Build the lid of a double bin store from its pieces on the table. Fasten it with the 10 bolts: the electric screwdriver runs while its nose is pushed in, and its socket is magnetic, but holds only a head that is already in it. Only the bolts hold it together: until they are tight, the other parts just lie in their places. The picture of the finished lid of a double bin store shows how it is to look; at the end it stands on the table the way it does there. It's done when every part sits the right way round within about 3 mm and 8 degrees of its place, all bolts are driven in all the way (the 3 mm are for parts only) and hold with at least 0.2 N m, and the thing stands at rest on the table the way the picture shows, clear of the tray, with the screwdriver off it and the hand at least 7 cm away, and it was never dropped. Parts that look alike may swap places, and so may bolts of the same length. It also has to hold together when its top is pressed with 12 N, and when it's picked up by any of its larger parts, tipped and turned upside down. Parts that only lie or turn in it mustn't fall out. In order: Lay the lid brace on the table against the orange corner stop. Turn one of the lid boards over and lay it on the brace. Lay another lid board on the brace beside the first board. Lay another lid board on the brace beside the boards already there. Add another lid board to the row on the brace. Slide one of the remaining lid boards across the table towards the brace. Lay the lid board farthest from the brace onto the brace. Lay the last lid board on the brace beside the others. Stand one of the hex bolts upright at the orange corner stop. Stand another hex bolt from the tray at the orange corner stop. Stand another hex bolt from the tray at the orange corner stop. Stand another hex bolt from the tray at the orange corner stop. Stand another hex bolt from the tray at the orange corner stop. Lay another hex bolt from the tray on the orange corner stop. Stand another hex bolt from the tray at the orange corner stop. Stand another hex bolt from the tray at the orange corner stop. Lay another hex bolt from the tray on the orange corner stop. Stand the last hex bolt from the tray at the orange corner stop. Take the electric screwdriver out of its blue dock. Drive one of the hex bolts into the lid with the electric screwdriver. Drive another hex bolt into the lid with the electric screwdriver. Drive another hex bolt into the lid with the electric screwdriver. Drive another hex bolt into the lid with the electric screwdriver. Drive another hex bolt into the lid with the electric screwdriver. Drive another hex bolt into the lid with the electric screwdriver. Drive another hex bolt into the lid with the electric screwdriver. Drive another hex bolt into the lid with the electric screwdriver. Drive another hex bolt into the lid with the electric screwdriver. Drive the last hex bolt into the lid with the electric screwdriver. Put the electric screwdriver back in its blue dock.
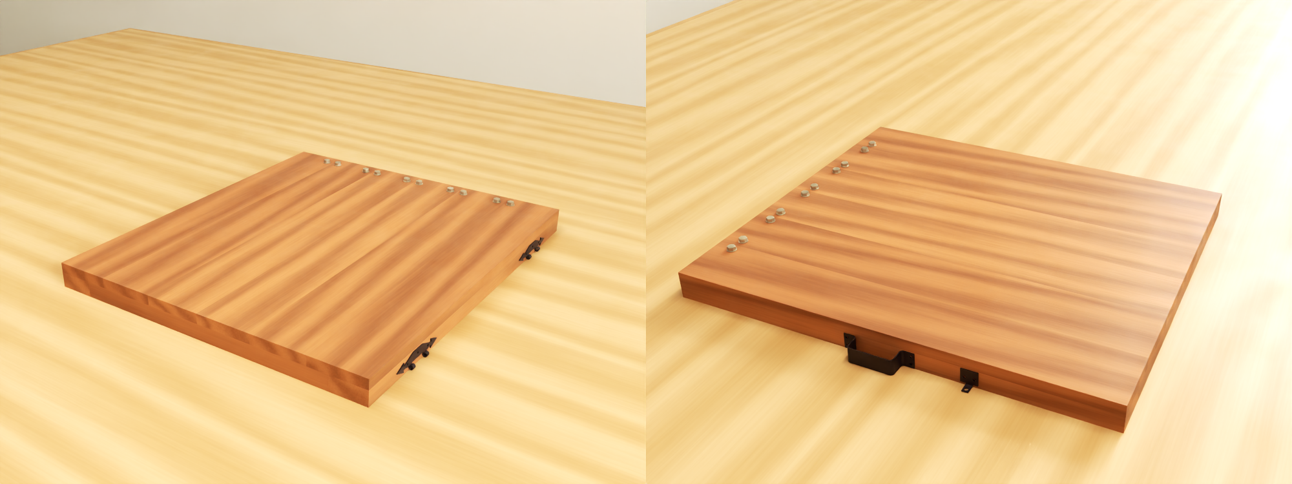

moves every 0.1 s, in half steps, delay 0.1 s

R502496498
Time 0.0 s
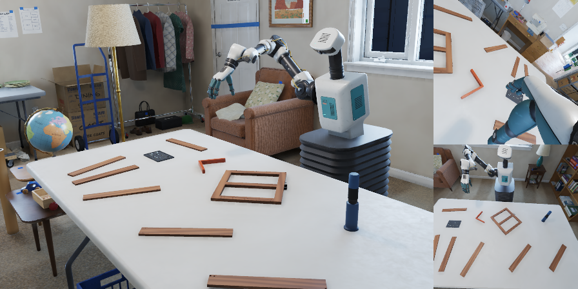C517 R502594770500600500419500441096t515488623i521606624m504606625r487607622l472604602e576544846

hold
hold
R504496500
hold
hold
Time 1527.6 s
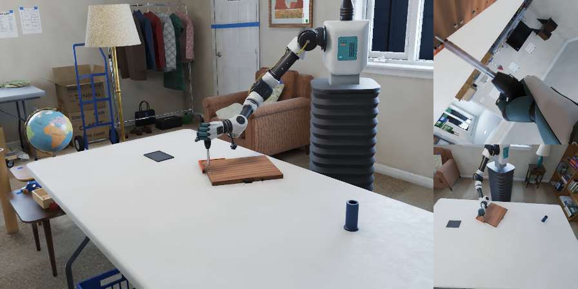C517 R466627713401504513487499401000t535564602i520538568m506537567r491534562l477534557e553594795

hold
Ri501509489
hold
Rm500508489
hold
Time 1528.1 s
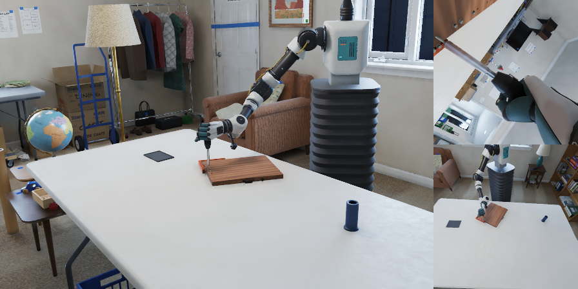C517 R466627713401504513487499401000t535564602i520538568m506537567r491534562l477534557e553594795

hold
R502494500
R502492500
Rr499509489
hold
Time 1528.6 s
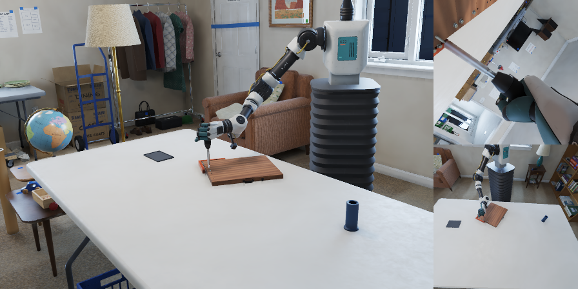C517 R466627713401504513487499401000t535564602i520538568m506537567r491534562l477534557e553594795

R504494498l500508493
R504498498
hold
R502498500
Rr499509490
hold
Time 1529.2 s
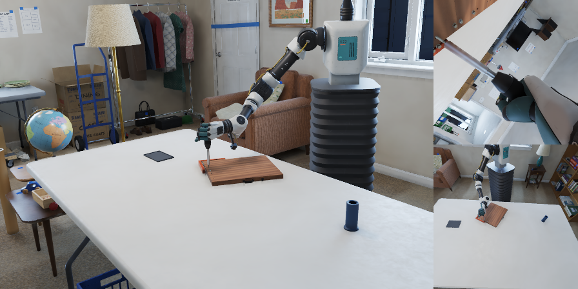C517 R466627713401504513487499401000t535564602i520538568m506537567r490534562l477534557e553594795

Rm499508490l500509494
hold
hold
hold
hold
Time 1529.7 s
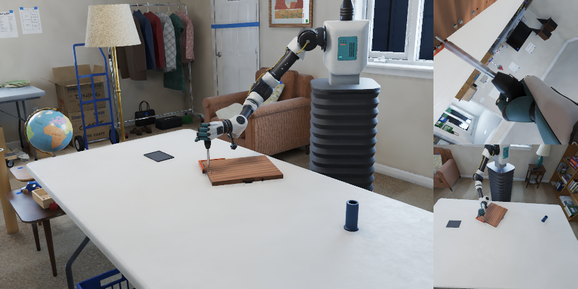C517 R466627713401504513487499401000t535564602i520538568m505537567r490534562l477534557e553594795

Rm500508490
hold
Rr500509490
hold
Rm501508490l500509495
hold
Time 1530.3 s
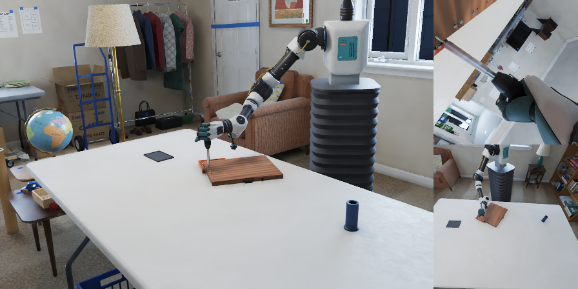C517 R466627713401505513487499401000t535564602i520538568m505537567r491534562l477534557e553594795

Ri502509490
hold
hold
R504494500
R504490500
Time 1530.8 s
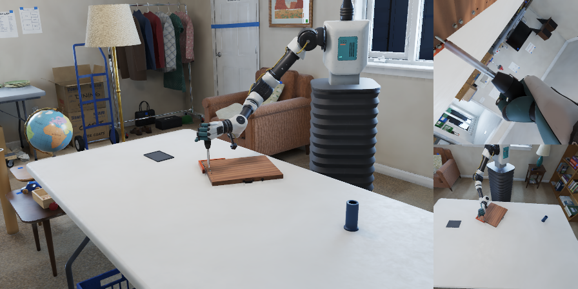C517 R466627713401505513487499401000t535564602i520538568m506537567r491534562l477534557e553594795

Ri501509490l499508494
R502492498
R502496498m500508490r499509490
R502498498
R502498500
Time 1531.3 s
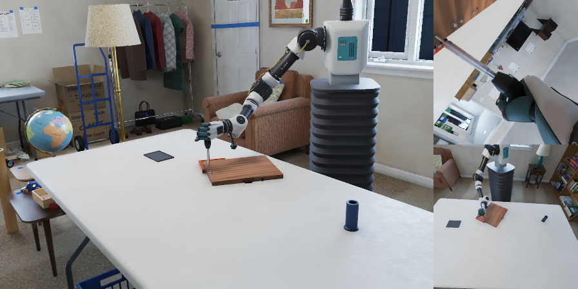C517 R466627713401504513487499401000t535564602i520538568m506537567r491534562l477534557e553594795

hold
hold
hold
Rl500509494
Rm499508490
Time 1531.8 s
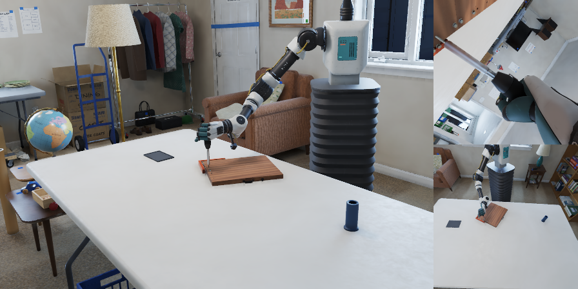C517 R466627713401504513487499401000t535564602i520538568m506537567r491534562l477534557e553594795

hold
hold
hold
hold
Rm500508490
hold
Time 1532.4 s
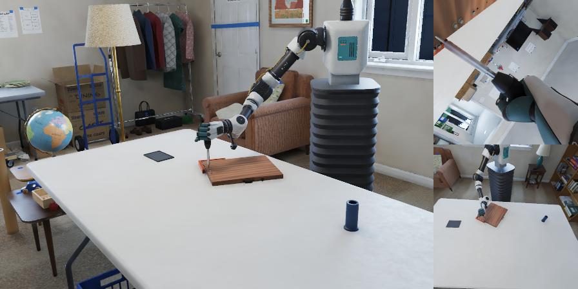C517 R466627713401504513487499401000t535564602i520538568m505537567r491534562l477534557e553594795

hold
hold
hold
Rm501508490
R504492500
